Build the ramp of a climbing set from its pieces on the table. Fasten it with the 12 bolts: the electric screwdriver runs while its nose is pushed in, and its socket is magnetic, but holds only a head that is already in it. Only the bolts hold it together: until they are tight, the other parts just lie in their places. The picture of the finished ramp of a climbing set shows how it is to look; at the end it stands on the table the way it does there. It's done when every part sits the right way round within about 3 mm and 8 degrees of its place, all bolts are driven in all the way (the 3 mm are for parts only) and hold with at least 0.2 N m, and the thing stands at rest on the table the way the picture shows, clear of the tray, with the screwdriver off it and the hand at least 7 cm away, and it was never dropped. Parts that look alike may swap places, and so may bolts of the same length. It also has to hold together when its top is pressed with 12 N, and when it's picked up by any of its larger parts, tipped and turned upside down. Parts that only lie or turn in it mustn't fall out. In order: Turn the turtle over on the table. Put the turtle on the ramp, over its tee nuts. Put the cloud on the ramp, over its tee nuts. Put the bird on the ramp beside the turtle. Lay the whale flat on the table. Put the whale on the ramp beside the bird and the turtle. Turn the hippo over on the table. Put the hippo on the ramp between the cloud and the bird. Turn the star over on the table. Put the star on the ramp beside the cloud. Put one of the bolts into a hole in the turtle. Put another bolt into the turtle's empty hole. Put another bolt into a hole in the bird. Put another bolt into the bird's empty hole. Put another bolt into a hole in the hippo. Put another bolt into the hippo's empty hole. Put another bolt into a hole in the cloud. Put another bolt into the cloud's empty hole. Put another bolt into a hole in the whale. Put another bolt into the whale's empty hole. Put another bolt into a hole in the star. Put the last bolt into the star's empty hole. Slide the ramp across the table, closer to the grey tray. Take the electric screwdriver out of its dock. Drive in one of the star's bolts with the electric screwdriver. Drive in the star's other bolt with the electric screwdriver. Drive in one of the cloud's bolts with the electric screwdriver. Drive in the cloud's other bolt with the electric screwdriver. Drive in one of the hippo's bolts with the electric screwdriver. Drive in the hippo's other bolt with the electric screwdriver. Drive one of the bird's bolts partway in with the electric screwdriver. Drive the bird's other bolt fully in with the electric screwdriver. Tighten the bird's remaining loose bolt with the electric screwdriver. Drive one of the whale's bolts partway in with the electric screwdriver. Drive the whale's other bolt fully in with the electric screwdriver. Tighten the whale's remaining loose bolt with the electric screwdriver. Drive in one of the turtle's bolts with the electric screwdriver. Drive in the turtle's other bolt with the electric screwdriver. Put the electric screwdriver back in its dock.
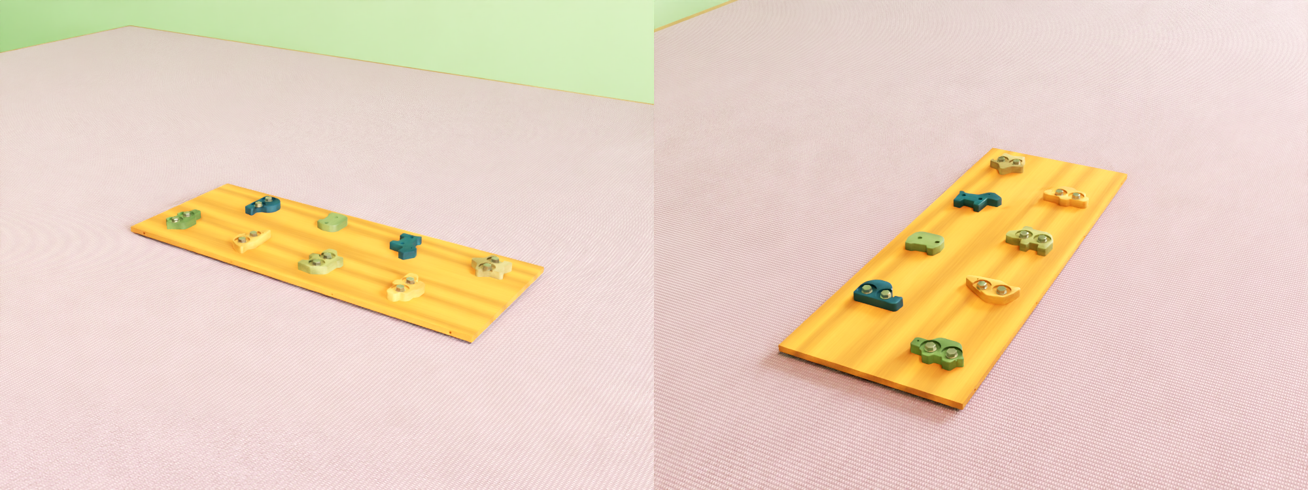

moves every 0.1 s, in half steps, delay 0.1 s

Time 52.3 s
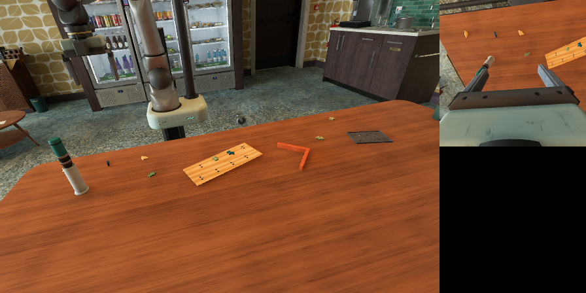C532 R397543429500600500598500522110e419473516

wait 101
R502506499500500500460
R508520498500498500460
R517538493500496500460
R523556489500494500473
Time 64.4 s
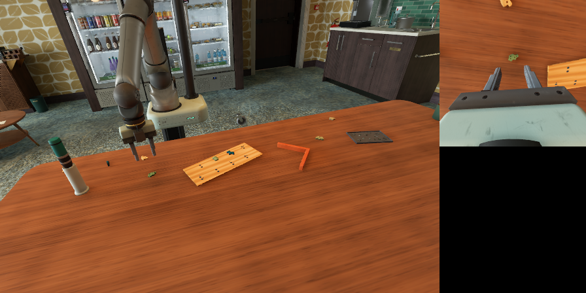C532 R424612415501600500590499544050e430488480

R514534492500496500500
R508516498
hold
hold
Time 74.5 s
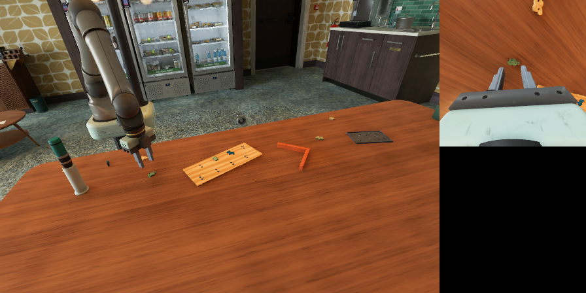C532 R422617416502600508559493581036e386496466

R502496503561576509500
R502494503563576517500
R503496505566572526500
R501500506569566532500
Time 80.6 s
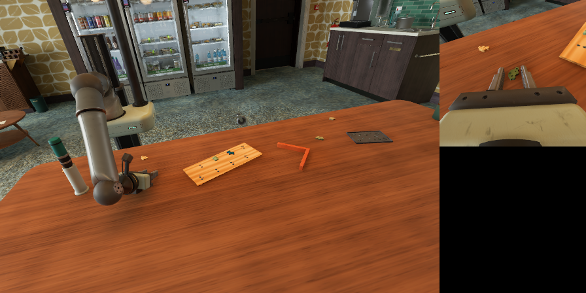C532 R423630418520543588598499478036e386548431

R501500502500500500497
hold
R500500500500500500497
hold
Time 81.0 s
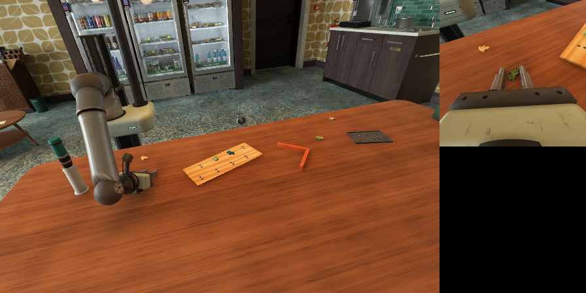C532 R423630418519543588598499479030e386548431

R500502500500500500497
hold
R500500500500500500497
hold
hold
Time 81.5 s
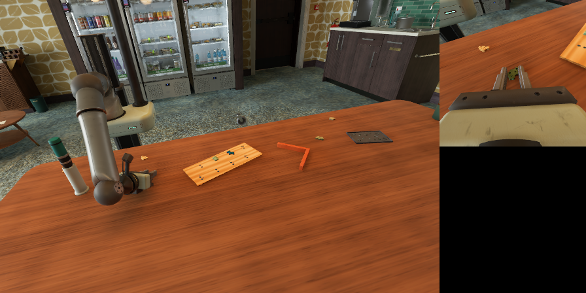C532 R423630418519543588598499479024e386548431

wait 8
R500498500
R500486500493496492500
R500472500485488479500
R500458500476476458500
R497454499471464443500
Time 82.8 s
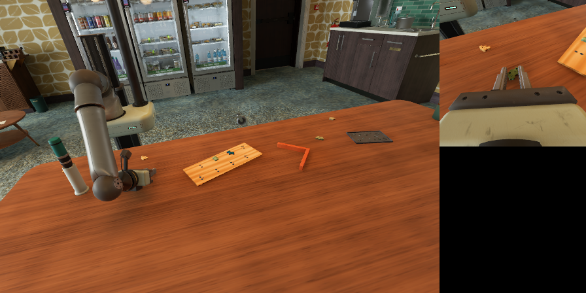C532 R423627418519546587598491484024e385543432

R498466501471456431500e483448510
R500484500476452426500
R500494500477450425500
R499498498477448425500
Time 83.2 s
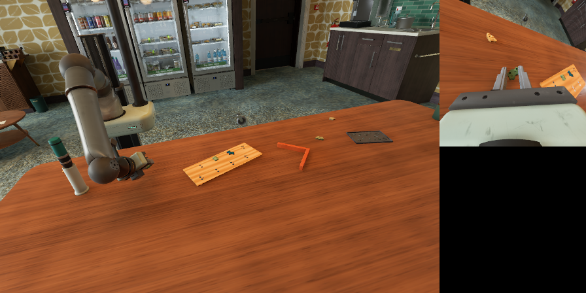C532 R423620418518554582581444519024e381532434

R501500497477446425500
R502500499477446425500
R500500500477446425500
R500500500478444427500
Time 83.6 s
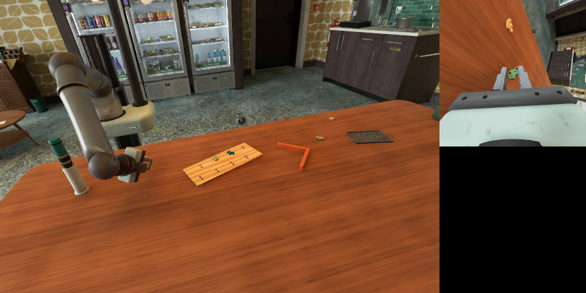C532 R424620418517558580524419553024e375531432

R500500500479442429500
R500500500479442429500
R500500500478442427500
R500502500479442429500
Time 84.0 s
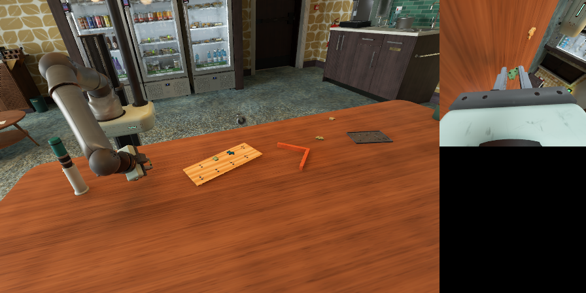C532 R424620418516561578455434561024e368531430

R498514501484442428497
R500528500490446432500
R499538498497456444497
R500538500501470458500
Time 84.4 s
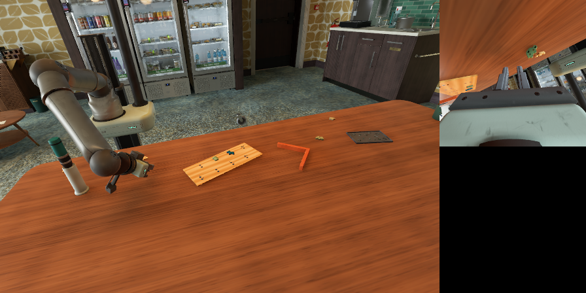C532 R423623418516562577409479535018e362536427

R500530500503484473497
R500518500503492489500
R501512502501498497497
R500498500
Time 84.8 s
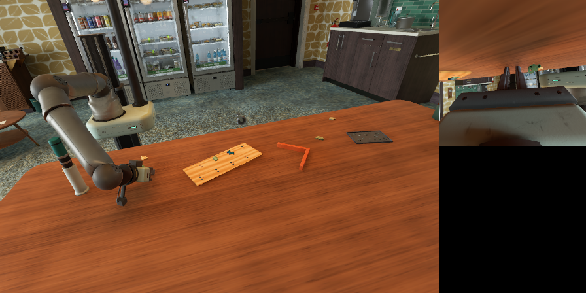C532 R423629418517557581402500521012e360545424

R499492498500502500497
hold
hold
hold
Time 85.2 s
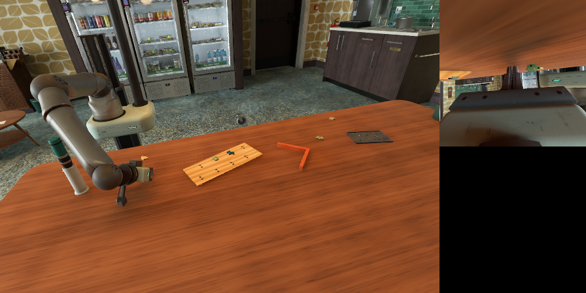C532 R423629418517557581402500521000e360545424

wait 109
R500496500497500502500
R500482500489500504500
R498466501478500506540
R495456503461500509540
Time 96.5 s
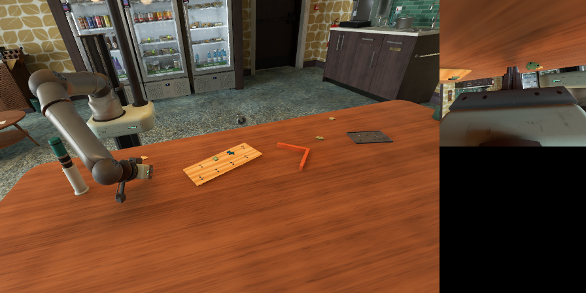C532 R423626418516562577402499521006e360541425

R492456507445500513526
R485472511437502516500
R482490513433502516500
R480498514432502519500
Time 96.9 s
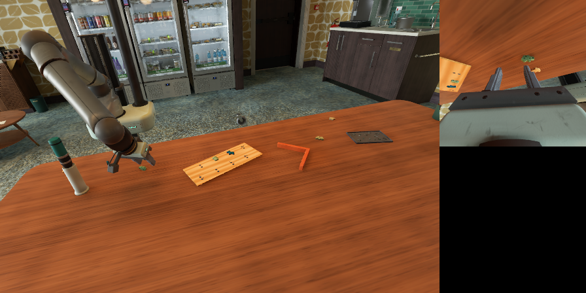C532 R421619420509589545403498523047e359515436

R481498516432502519500
R480498514431502517500
R480496514434502518500e574438612
R484496512442502515500e571462595
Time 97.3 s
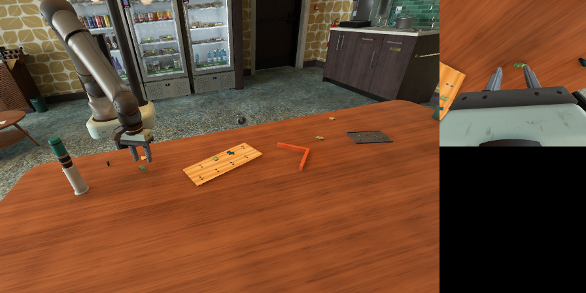C532 R416619423497600494403498525047e369493459

R487498510448502514500e567480579
R489504509450502513500e575496570
R491512508450502513500
R492516507451502515500
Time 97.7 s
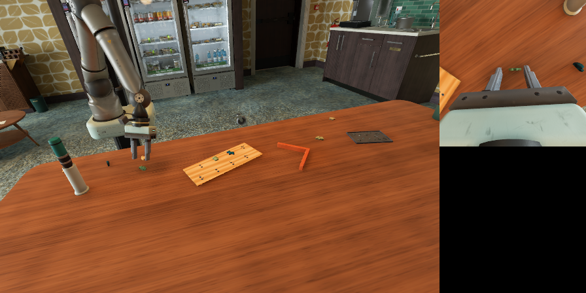C532 R414619425488591461404499527047e384487477

R497518502457502513500
R501522497464500509500
R501516497478500506500
R503506501
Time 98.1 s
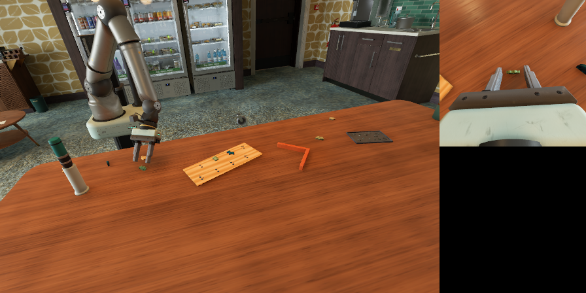C532 R413623426481572434404499528047e402494486

hold
hold
hold
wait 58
R499506498500502500500
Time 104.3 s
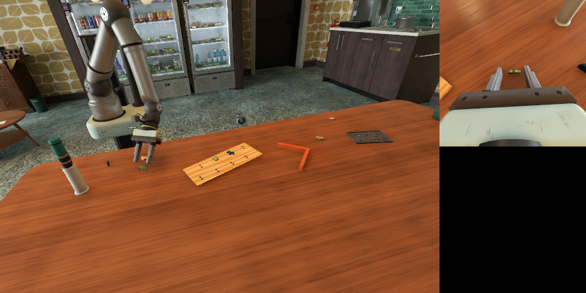C532 R413624426480571433404499528047e404496486

R496516498500508500500
R496520498500508500500
R499520498
R499516498500502500500
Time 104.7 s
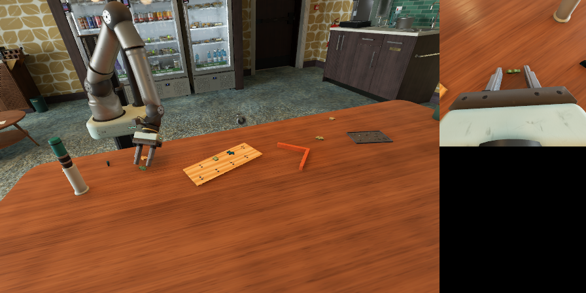C532 R412627426477571433405499532047e406498485

R499512498
R499510498
R500508500
R500506500
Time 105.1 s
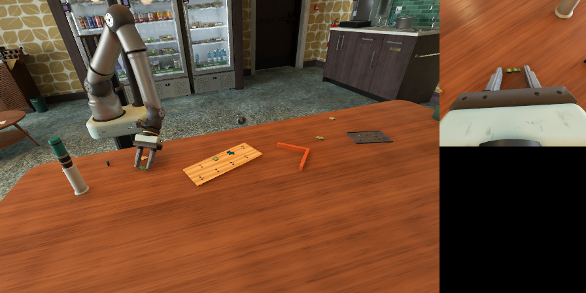C532 R412630425477571434406499533047e408501483

hold
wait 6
R500500500500500500497
hold
R500500500500500500497
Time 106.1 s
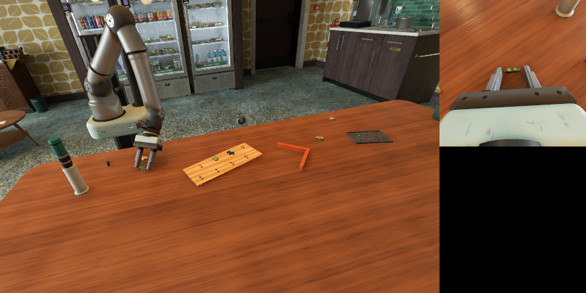C532 R412630425477571434405499533046e409502483

R500500500500500500497
R500500500500500500497
R500500500500500500497
R500500500500500500497
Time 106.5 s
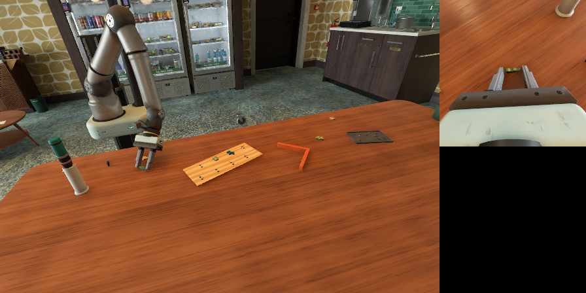C532 R412630425477571434405499533040e409502483

R500500500500500500497
R500500500500500500497
R500500500500500500497
hold
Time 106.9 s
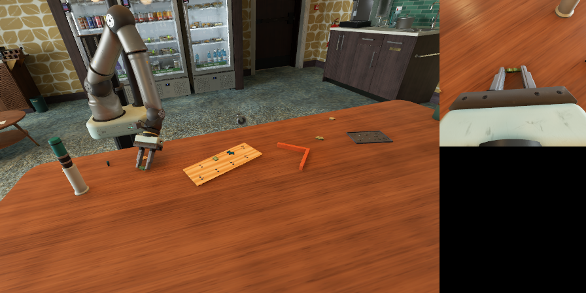C532 R412630425477571434405499533034e409502483

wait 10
R500494500503500498500
R500482500513500495500
R500480500529500490500
R497488499545500486500
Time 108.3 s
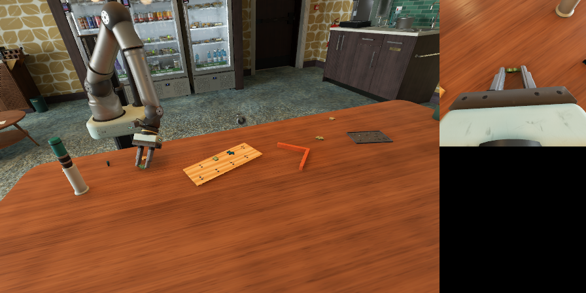C532 R412628425478574437405500533034e406499483

R498494497553500483500
R500496496553500483500
R500498496552500482500e401496421
R499500494553500481500e402510418
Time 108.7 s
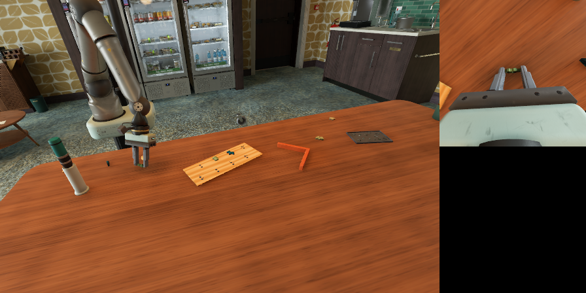C532 R412626425488595472405498533034e387492472

R500500496555500480500e400526412
R500502496558500480500
R499502498561500478500
R499506498557500479500
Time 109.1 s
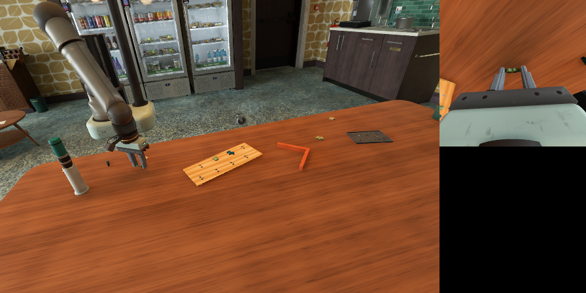C532 R412626424502599513405498532034e366497453

R499512498546500480500
R500518500531500486500
R500518500518502494500
R501514502508500498500
